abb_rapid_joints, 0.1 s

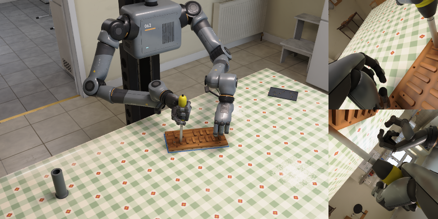R joints 9 37 -32 108 -43 -36 -12, 641 -208 178, 84 -54 -4, 54 84 -4, 0, tips 38 57 105, 24 36 71, 6 36 70, -12 32 64. L joints 51 15 -42 73 43 -63 4, 675 -40 69, 0 0 -100, -72 69 0, 1, tips 17 -34 107, 25 -59 109, 6 -44 75, -13 -40 66. Torso joints 598. Base. Camera 1553 -823 950, -72 42 -55, 52 86 -2
T_ROB_R: MoveAbsJ [9.4,36.6,-32.1,108.1,-42.5,-35.6,-12.2], vmax, fine, tool0;
T_ROB_R: g_MoveTo 0.0;
T_ROB_R: Set_thumb [37.9,57.3,105.3];
T_ROB_R: Set_index [24.0,36.3,70.9];
T_ROB_R: Set_middle [5.6,35.6,70.0];
T_ROB_R: Set_ring [-12.4,32.1,63.9];
T_ROB_L: MoveAbsJ [50.8,15.2,-41.9,72.8,42.6,-62.9,4.3], vmax, fine, tool0;
T_ROB_L: g_MoveTo 1.2;
T_ROB_L: Set_thumb [17.4,-33.8,107.3];
T_ROB_L: Set_index [25.0,-59.2,109.0];
T_ROB_L: Set_middle [5.6,-43.8,74.7];
T_ROB_L: Set_ring [-13.1,-40.1,66.5];
Set_torso [598.0];
Set_base [0.0,0.0,0.0];

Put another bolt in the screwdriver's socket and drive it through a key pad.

T_ROB_R: MoveAbsJ [9.0,35.9,-32.1,107.3,-44.0,-35.1,-11.4], vmax, fine, tool0;
T_ROB_R: Set_thumb [37.0,61.7,103.2];
T_ROB_R: Set_index [25.0,43.4,56.7];
T_ROB_R: Set_middle [6.6,45.5,57.8];
T_ROB_R: Set_ring [-13.4,43.3,53.3];
T_ROB_L: MoveAbsJ [51.0,15.1,-41.9,72.5,42.7,-62.8,4.2], vmax, fine, tool0;
T_ROB_L: g_MoveTo 1.1;
T_ROB_L: Set_thumb [17.5,-34.3,107.3];
T_ROB_L: Set_index [25.0,-58.9,109.1];
T_ROB_L: Set_middle [5.6,-43.8,74.8];
T_ROB_L: Set_ring [-13.2,-40.2,65.9];
